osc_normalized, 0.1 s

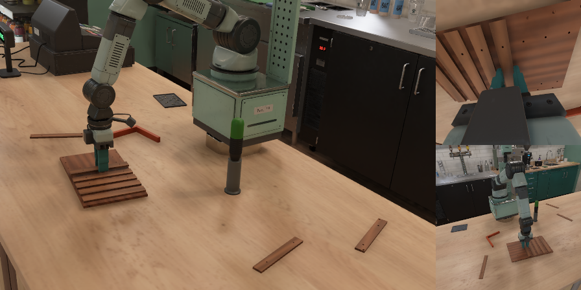R 477 -14 31, 0 0 -100, -15 -99 0, 23. Camera 1018 1282 736, -54 -73 -41, -82 57 6

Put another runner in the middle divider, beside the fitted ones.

[0.001, 0.000, -0.005, 0.000, 0.000, 0.000, 0.78]
